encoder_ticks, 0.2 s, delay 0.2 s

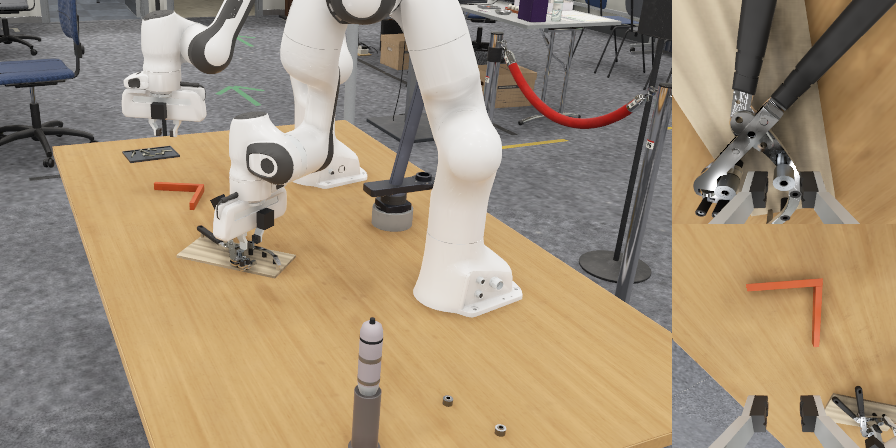R joints 7 -7 0 151 0 36 -53, 479 -309 949, 0 0 -100, -86 50 0, 25. L joints 24 21 15 146 -21 14 -1, 382 60 802, 0 0 -100, -86 -50 0, 25. Camera 856 1509 1522, -39 -83 -41, -91 41 4
2129,1965,2046,3768,2044,2460,1447,25,2324,2284,2215,3713,1805,2213,2035,25

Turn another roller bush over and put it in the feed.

2129,1965,2046,3768,2044,2460,1447,25,2270,2212,2266,3746,1867,2250,1989,30
